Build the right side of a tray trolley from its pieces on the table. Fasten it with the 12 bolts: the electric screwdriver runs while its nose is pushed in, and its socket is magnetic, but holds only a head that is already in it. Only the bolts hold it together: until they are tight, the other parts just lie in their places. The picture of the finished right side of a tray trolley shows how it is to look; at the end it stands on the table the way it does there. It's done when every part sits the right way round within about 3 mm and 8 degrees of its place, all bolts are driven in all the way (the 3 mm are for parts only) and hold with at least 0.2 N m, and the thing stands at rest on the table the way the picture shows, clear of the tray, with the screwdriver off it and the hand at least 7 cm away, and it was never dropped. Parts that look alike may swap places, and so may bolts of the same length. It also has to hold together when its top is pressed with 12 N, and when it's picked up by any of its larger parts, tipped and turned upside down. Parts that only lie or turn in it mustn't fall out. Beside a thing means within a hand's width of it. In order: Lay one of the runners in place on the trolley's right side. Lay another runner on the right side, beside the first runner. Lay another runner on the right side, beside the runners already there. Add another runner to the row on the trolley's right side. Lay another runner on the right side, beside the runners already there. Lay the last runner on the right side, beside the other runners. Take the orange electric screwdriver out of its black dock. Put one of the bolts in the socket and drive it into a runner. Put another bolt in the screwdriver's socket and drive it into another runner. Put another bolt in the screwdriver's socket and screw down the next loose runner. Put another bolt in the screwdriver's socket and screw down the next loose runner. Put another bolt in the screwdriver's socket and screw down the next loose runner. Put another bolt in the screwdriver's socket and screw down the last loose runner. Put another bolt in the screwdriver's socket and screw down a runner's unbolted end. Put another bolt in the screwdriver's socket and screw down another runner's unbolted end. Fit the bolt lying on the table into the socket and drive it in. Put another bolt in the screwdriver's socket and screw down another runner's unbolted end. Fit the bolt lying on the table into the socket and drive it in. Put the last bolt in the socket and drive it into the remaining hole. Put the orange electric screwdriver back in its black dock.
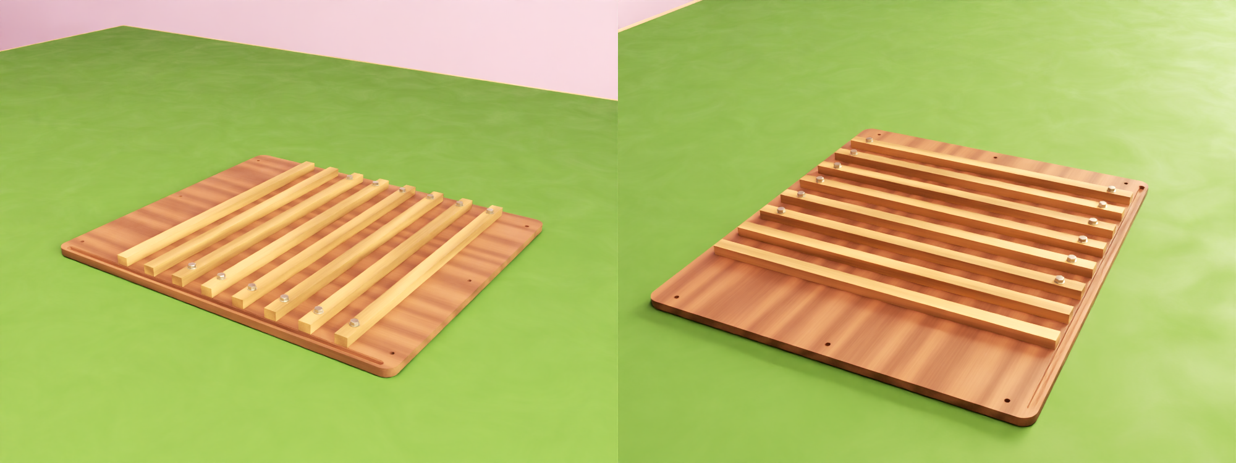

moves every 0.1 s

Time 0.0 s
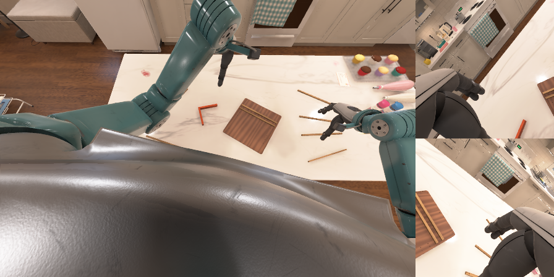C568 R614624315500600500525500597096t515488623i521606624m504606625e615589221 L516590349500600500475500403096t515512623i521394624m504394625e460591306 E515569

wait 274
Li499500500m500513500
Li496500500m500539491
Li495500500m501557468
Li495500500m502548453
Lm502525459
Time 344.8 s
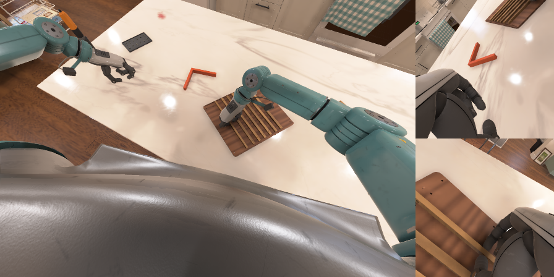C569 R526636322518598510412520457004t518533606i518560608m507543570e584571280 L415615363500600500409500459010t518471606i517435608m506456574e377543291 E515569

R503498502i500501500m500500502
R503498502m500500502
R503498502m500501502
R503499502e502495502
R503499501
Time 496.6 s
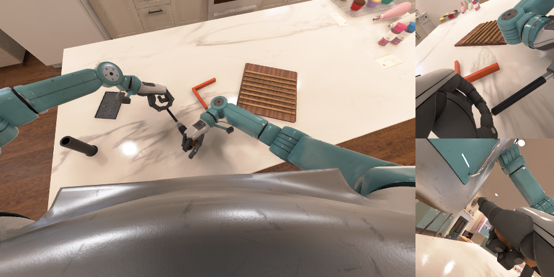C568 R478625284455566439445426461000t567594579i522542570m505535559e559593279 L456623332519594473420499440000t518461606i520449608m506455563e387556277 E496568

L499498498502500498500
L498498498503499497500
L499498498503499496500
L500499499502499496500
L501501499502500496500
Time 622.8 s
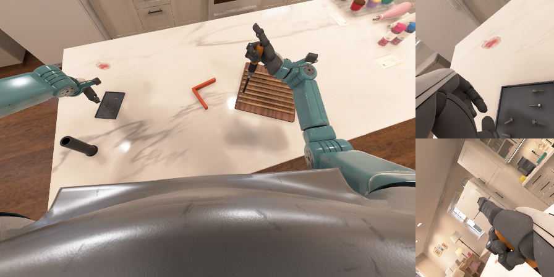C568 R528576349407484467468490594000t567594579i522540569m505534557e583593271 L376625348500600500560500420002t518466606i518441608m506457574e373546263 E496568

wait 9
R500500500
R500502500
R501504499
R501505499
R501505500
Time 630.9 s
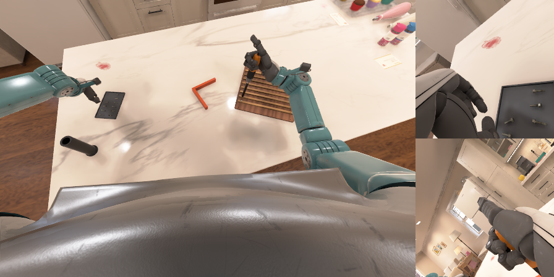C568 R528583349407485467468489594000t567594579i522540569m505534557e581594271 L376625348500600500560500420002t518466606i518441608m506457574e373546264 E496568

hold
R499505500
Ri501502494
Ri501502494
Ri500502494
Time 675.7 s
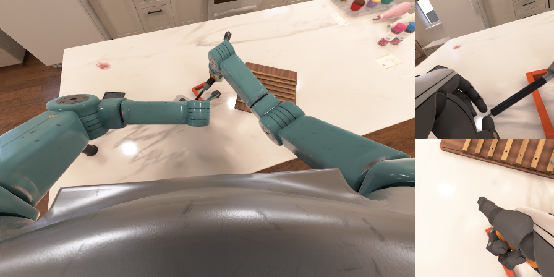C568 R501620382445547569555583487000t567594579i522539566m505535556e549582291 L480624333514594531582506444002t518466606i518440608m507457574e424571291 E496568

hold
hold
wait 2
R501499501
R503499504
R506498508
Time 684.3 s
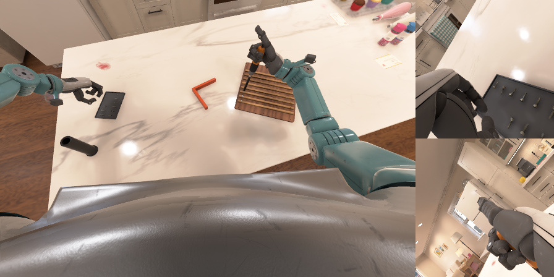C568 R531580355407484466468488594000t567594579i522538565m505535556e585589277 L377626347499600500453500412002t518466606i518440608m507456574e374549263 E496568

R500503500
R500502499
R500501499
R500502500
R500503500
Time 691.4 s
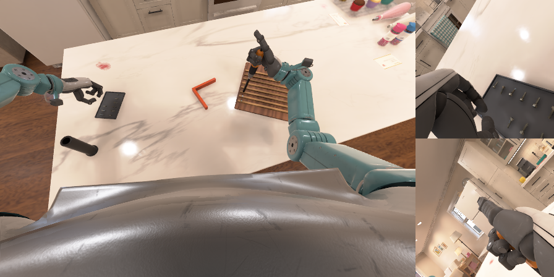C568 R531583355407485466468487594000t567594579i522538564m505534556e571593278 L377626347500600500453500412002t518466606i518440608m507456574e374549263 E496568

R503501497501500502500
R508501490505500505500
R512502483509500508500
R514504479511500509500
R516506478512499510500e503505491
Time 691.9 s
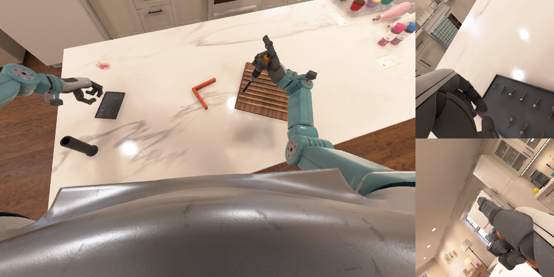C568 R537583347409480464470471591000t567594579i522538564m505535556e571595275 L377626347500600500453500412002t518466606i518440608m507456574e374549263 E496568

R516507478513499510500e507503493
R515508480512500509500
R511507484509500507500e506501496
R507503490506499504500
R504498495502499502500
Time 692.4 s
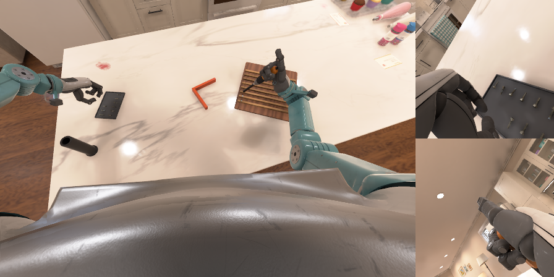C568 R543586338412476459475452584000t567594579i522538564m505534556e574596272 L377625347499600500453500412002t518466606i518440608m507456574e374549263 E496568

R502492497
R501486497
R501482497
R501481498
R500484499
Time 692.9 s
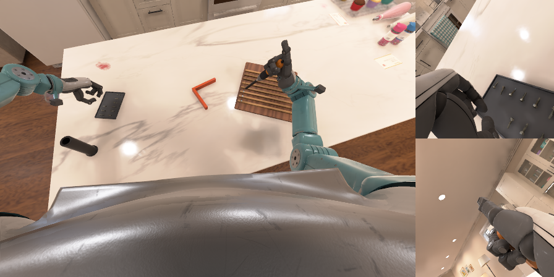C568 R543578337412475459474452584000t567594579i522538564m505534556e574597269 L377625347499600500453500412002t518466606i518440608m507456574e374549263 E496568

hold
R500498500
hold
hold
R500499500501500500500
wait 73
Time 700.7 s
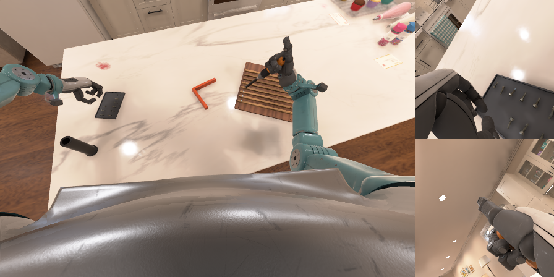C568 R543576337412475459475452584000t567594579i522538564m505534556e574597269 L377626347499600500453500412002t518466606i518440608m507456574e374549263 E496568

L500501500500497500500
L500502499500494500500
L501503498500490500500
L501505497500485500500
L501505497500482500500
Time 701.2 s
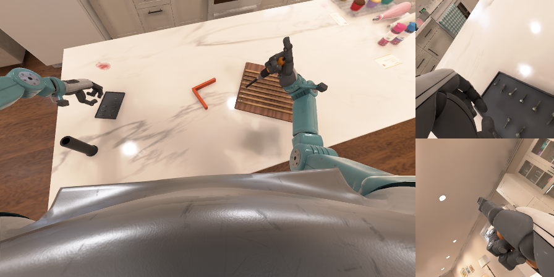C568 R543576337412475459475452584000t567594579i522538564m505534556e574597269 L377627347499600500467499406002t518466606i518440608m507456574e372547261 E496568

L502505497500482500500
L502505497500482500500
L502506496500481500500
L502506496500481499500
L502505497501482499500
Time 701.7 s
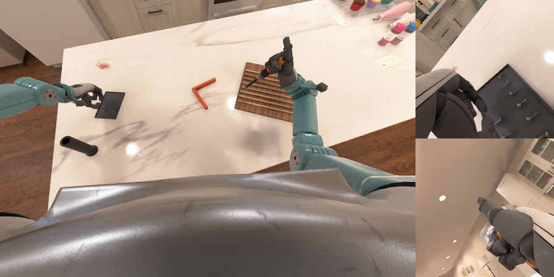C568 R543576337412475459475452584000t567594579i522538564m505534556e574597269 L378630345500600500500500400002t518466606i518440608m507456574e371543260 E496568

L501506497500483500500
L501506498500484500500
L501508499500488500500
L501509500500494500500
L500509500
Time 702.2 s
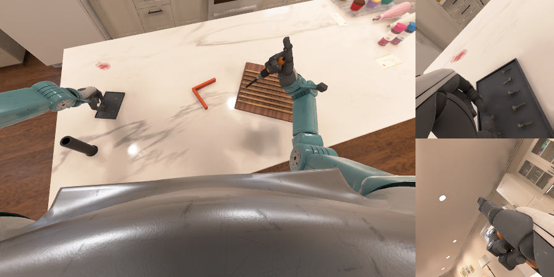C568 R543576337412475459475452584000t567594579i522538564m505534556e574597269 L379633344500600500523500403002t518466606i518440608m507456574e372547260 E496568

L500508500
L500506500
L500504500
L500503499
hold
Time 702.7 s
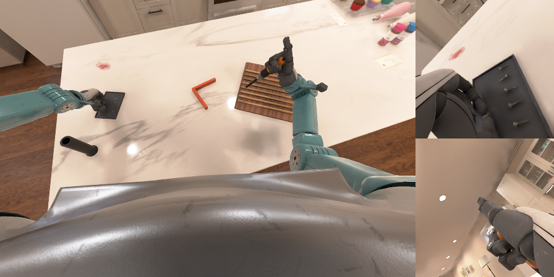C568 R543576337412475459475452584000t567594579i522538564m505534556e574597269 L379636344500600500524500403002t518466606i518441607m507456574e372548261 E496568

L500502499
hold
hold
hold
hold
Li499500501
hold
hold
hold
hold
hold
Li499499501
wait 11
Li499498501
hold
hold
R499500500
hold
hold
hold
Li499499502
hold
hold
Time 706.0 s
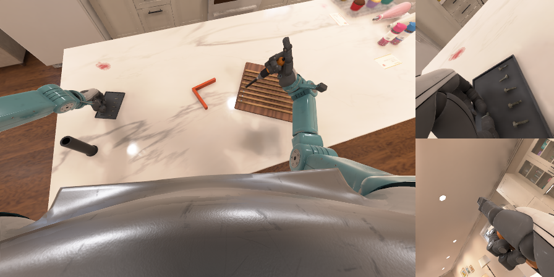C568 R543576337412475459475452584000t567594579i522538564m505534556e574597269 L379636344500600500524500403002t518466606i518441608m507456574e372548261 E496568

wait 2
Li500500501
Lt500496500i501505500
hold
Lt500496500i501505500
Li500505500
hold
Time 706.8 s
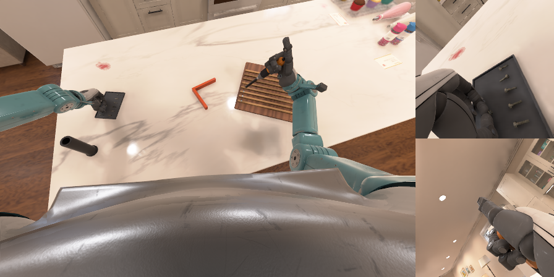C568 R543576337412475459475452584000t567594579i522538564m505534556e574597269 L379636344500600500524500403000t518461606i519447608m507456574e372548261 E496568

Lt500498500
Lt500500499i500500499
Lt500498498i500502498m500500499
Lt501497497i501504497m500500497
Li501504498
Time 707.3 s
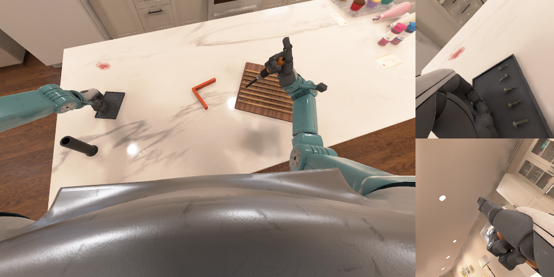C568 R543576337412475459475452584000t567594579i522538564m505534556e574597269 L379636344500600500524500403000t518461606i519448607m507456573e372548261 E496568

Lt501495498i501505498m500500497
Lt500497499i500502500m500500497
Lm500500497
L500499499m500500497
L500496499
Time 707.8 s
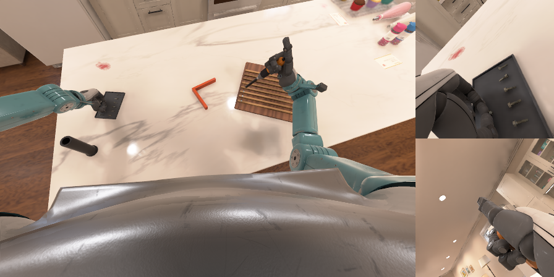C568 R543576337412475459475452584000t567594579i522538564m505534556e574597269 L379636344500600500523500403000t518461606i519448607m507456568e372548260 E496568

L500492500i501503499
L499488500
L499484500t500496498i501504498m500500499
L500483501m500499498
L501486501t500495498i500505497
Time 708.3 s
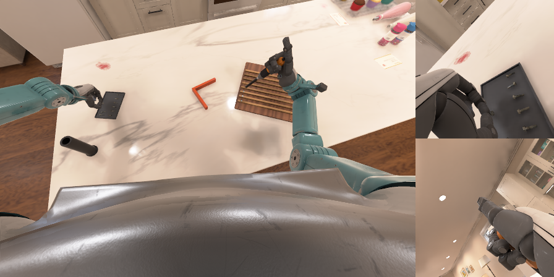C568 R543576337412475459475452584000t567594579i522538564m505534556e574597269 L379630344500600500524500403000t518461606i520448608m507456567e371545258 E496568

L500491500m500500497
Lm500500497
hold
hold
hold
hold
Lm500499500
hold
hold
hold
hold
hold
hold
hold
hold
hold
hold
Li501506496
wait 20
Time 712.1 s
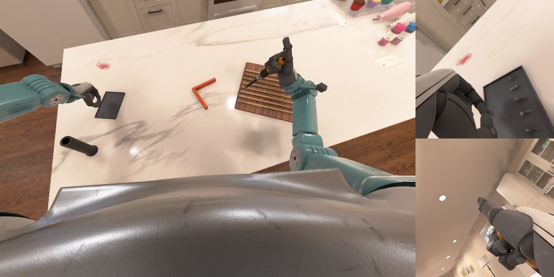C568 R543576337412475459475452584000t567594579i522538564m505534556e574597269 L379627344500600500523500403000t518461606i519448608m507455563e370544258 E496568

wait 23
Lt500496498
hold
hold
hold
hold
hold
hold
hold
hold
Li501506495
hold
hold
hold
Lt500496499
hold
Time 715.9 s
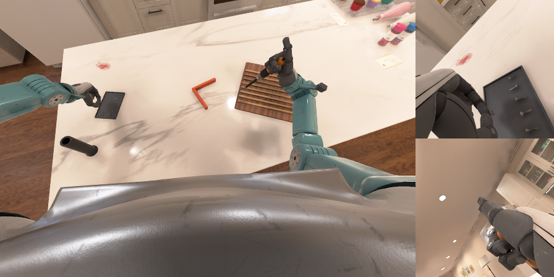C568 R543576337412475459475452584000t567594579i522538564m505534556e574597269 L379627344500600500523500403000t518461606i519448608m507455563e370544258 E496568

hold
hold
hold
hold
hold
hold
hold
hold
hold
hold
hold
hold
hold
hold
hold
hold
hold
hold
hold
Li501507495
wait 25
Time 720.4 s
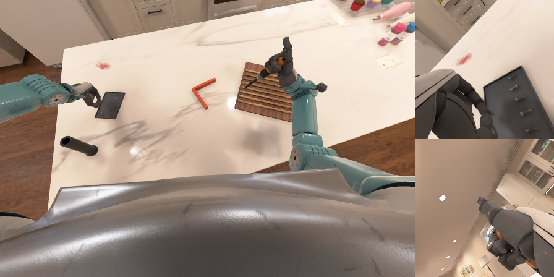C568 R543576337412475459475452584000t567594579i522538564m505534556e574597269 L379627344500600500523500403000t518461606i519448608m507455563e370544258 E496568

R499499499501500499500 L501500500
R495498497502499498500 L504500499501501500500
R488497494504498495500 L508499498501503499500
R478496489507496492500 L513499496500506498500e499495499
R469495484511493490500e499501499 L518499494500509498500
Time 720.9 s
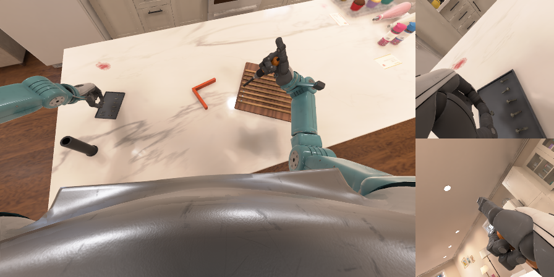C568 R536576333412486454467448579000t567594579i522538564m505534556e573598268 L383627343502600500517500401000t518461606i519448608m507455563e370544257 E496568

R462495478514491488500e506500499 L523498493501510497500
R459497474516490486500 L526499492500511496500
R459500470517489487500 L527498493500512496500
R460503467518488488500 L527498494500512496500
R463508464519486489500 L526498493500512496500
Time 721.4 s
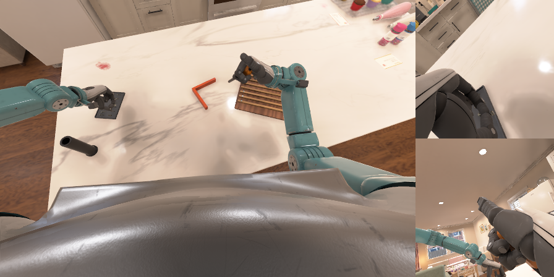C568 R517577319423518439442440555000t567594579i522538564m505534556e573598268 L396626339508600500498500400000t518461606i519448608m507455563e369542256 E496568

R467513463519486491500e496501500 L527498493500512496500
R470518462519486493500e504499499 L527499493500512497500
R474522462519485494500 L527499493499512497500
R478525462518485495500 L527498493499512496500
R480527463517485497500 L527498493499512496500
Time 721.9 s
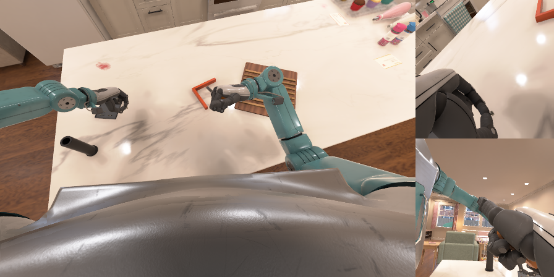C568 R501590297447551433424437512000t567594579i522538564m505534556e571599266 L412626335514599496474500404000t518461606i519448608m507455563e370542257 E496568

R483530462516484498500e499503495 L527498493499512496500
R487532462516484499500e505501497 L527498493499512496500e504497509
R490533462515484500500 L528498493499512496500
R491534463514484501500 L528498494499512497500
R492533464513485502500 L527499493498512497500
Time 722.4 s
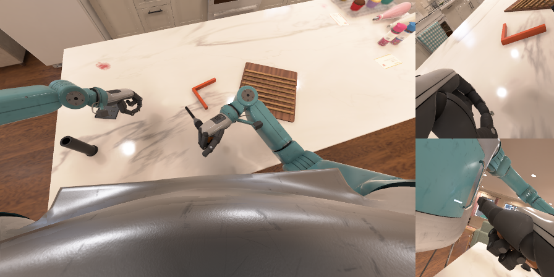C568 R495609276467569436426439472000t567594579i522538564m505534556e570601263 L427624331519598491453501412000t518461606i519448608m507455563e372542262 E496568

R495532466512486503500 L527499493498512496500
R497528470511487503500 L527498493498512496500
R497523477509489502500 L527498493498512497500
R499515485506493502500e502500500 L528498493498512497500
R500509492503496501500 L528499493497512497500
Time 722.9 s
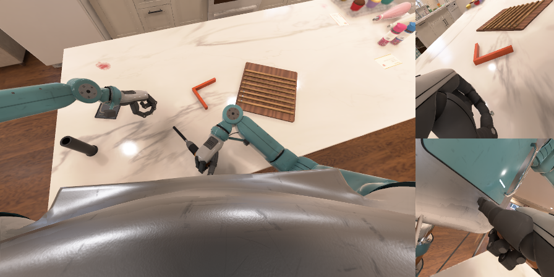C568 R494621264475577441436441451000t567594579i522538564m505534556e569603259 L441624327521596483436501423000t518461606i519448608m507455563e375545267 E496568

R501503497502498501500 L527498493497512497500
R500500499 L525498494498511497500e510504514
L522499495498510498500
L518499496498508499500
L513499497499506499500
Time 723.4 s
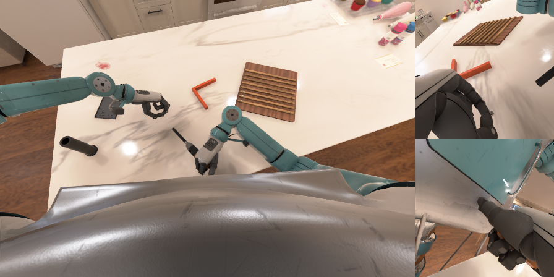C568 R494622263475577442437441449000t567594579i522538564m505534556e569603259 L454623323521594474421500438000t518461606i519448608m507455563e380547274 E496568

L508500498499503499500
hold
hold
hold
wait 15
R499500501
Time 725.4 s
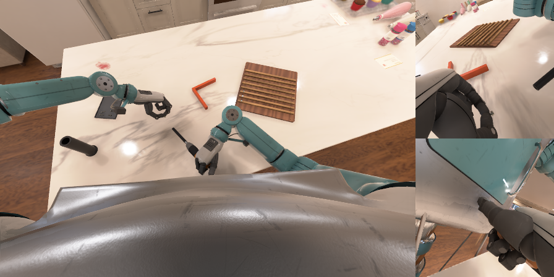C568 R494622263475577442437441449000t567594579i522538564m505534556e569603259 L455623323521594473420500439000t518461606i519448608m507455563e381548275 E496568

R497502504502501500500
R493504508504502499500e498497507 Lt501497499
R487507513506502499500e497494515
R484509517507503499500e495493519
R484510518506503498500
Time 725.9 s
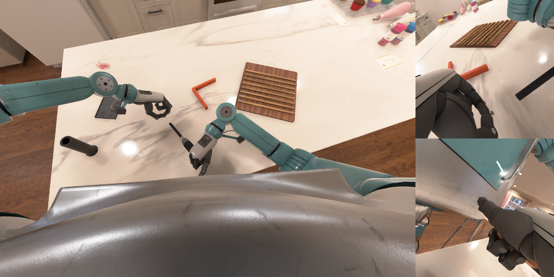C568 R488626270475582449434447447000t567594579i522538564m505534556e568601264 L455623323521594473420500439000t518461606i519449608m507455563e381548275 E496568

R485508516506503498500
R488505513
R492503510503501500500
R495502507
R497500504 L500499500
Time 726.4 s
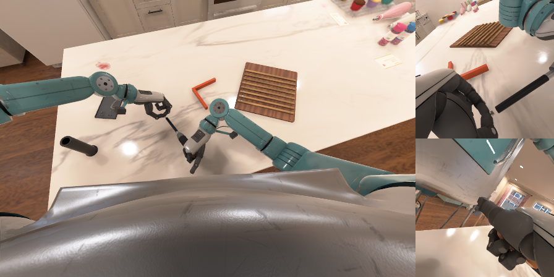C568 R483629275475585453432450446000t567594579i522538564m505534556e562599269 L455623323521594473420500439000t518461606i519449608m507455563e381548275 E496568

hold
R500499501
hold
hold
hold
R500500500
hold
hold
Lt500496499
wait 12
L501502500
L502503500
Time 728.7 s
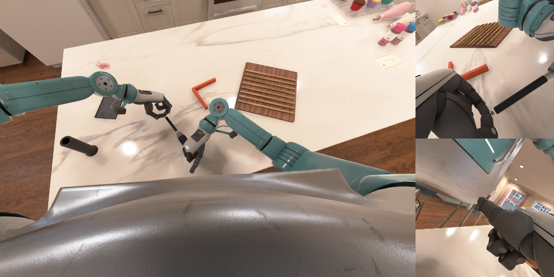C568 R483629276475585453432450446000t567594579i522538564m505534556e562599269 L455623323521594473420500439000t518461606i519448608m507455563e381548275 E496568

L503502500
hold
L501500499
L501499499
L501499499
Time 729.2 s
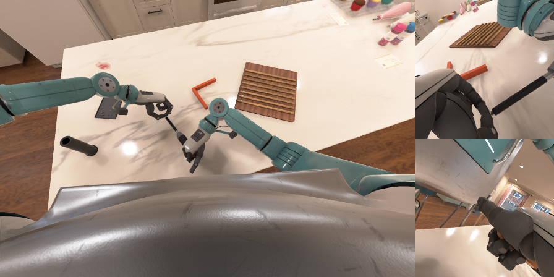C568 R483629276475585453432450446000t567594579i522538564m505534556e562599269 L456623323521594473420500439000t518461606i519448608m507455563e382548275 E496568

L500499499
L499499499
L499499499501500499500
L500500499501500498500
L500500500501499498500
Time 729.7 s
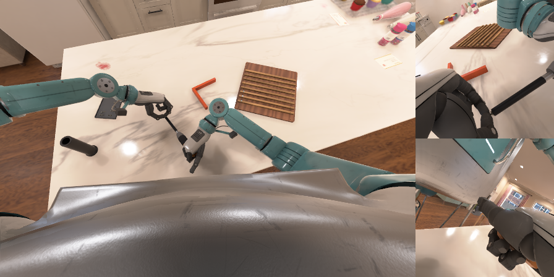C568 R483629276475585453432450446000t567594579i522538564m505534556e562599269 L456623322522594474420502439000t518461606i519448608m507455563e381548274 E496568

L501502501500500500500
L501502501499500502500
L502502501498500503500
L502502501497501504500
L501501500497501504500
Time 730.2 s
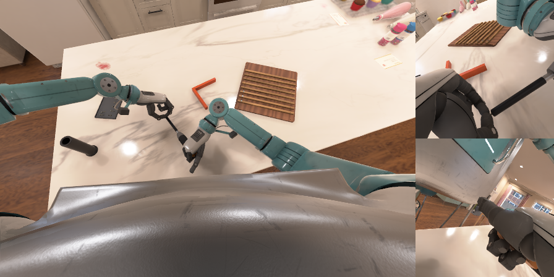C568 R483629276476585453432450446000t567594579i522538564m505534556e562599269 L457624322520594472421499439000t518461606i519448608m507455563e383548276 E496568

L500499500497501504500
L499499499501500499500
L499499499506499492500
L499499499506498492500
L499499499503499496500
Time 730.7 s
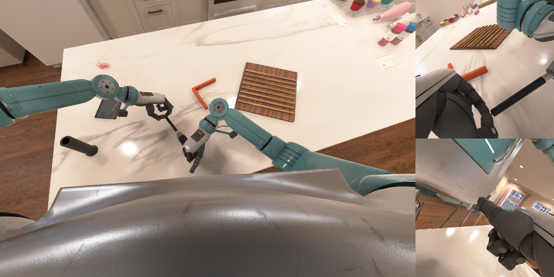C568 R483629276475585453432450446000t567594579i522538564m505534556e562599269 L457623322524594475421504439000t518461606i519448608m507455563e381549274 E496568

hold
hold
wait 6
Lt499497499
hold
hold
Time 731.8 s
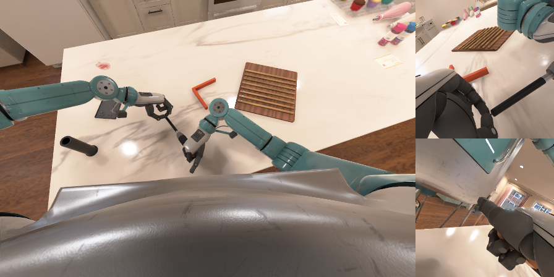C568 R483629276475585453432450446000t567594579i522538564m505534556e562599269 L457623322525594476421505439000t518461606i519448608m507455563e381550273 E496568

Lt500499500i501503498
Lt501500500i500499500
Lt501501500
Lt500502500i499498500
Lt500503500i500497500
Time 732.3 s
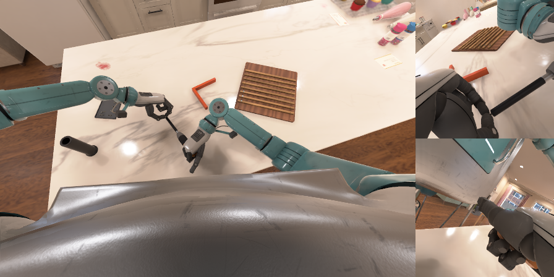C568 R483629276475585453432450446000t567594579i522538564m505534556e562599269 L457623322525594476421505439000t519462607i519447608m507455563e381550273 E496568

Lt499505500i499493500m500501504
Lt499503500m500502507
Lm500502507
Lm499501507
hold
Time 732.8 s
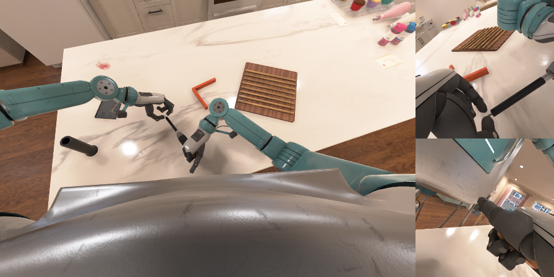C568 R483629276475585453432450446000t567594579i522538564m505534556e562599269 L457623322525594476421505439002t518466607i518440608m507457570e381550273 E496568

hold
Lm500499502
hold
hold
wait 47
R502499498
